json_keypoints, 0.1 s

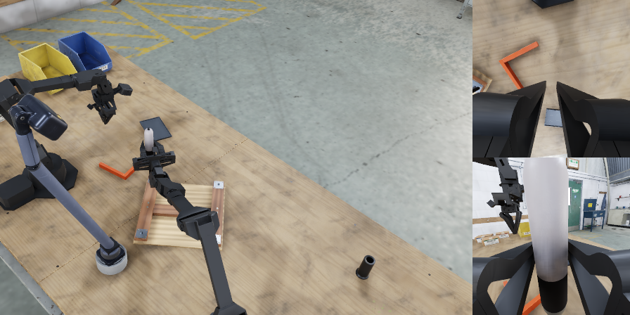R 337 202 201, 46 89 5, 89 -46 0, 32. L 311 422 186, 0 0 -100, 26 97 0, 14. Camera -453 -778 1339, 59 43 -69, 66 -74 10
{"right": {"points": [282.5, 95.0, 195.2, 314.3, 213.5, 200.8, 360.4, 189.8, 200.9]}, "left": {"points": [310.7, 422.1, 305.6, 315.1, 438.5, 185.6, 306.5, 406.1, 185.5]}}

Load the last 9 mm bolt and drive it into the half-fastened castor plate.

{"right": {"points": [283.4, 94.8, 199.9, 319.4, 211.0, 205.5, 356.0, 192.3, 205.8]}, "left": {"points": [310.7, 422.3, 305.6, 315.2, 438.6, 185.7, 306.6, 406.1, 185.6]}}
